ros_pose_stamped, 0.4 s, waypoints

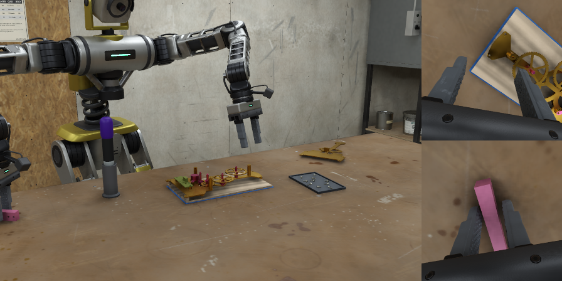R 342 -499 17, 0 0 -100, 62 -79 0, 27. L 560 155 113, 25 2 -97, 11 -99 1, 59. Base. Camera 1396 -805 450, -70 67 -25, 69 72 -1
right_pose: {position: {x: 0.3424, y: -0.4992, z: 0.0167}, orientation: {x: 0.945, y: 0.327, z: 0.001, w: 0.000}}
right_gripper: {position: 0.0265}
left_pose: {position: {x: 0.5601, y: 0.1548, z: 0.1132}, orientation: {x: -0.990, y: -0.056, z: -0.129, w: 0.005}}
left_gripper: {position: 0.0595}
base: {forward: 0.0000, left: 0.0000, turn_left: 0.000}

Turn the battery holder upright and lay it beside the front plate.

right_pose: {position: {x: 0.3425, y: -0.4989, z: 0.0161}, orientation: {x: 0.947, y: 0.322, z: 0.003, w: 0.001}}
right_gripper: {position: 0.0000}
base: {forward: 0.0000, left: -0.0001, turn_left: 0.000}
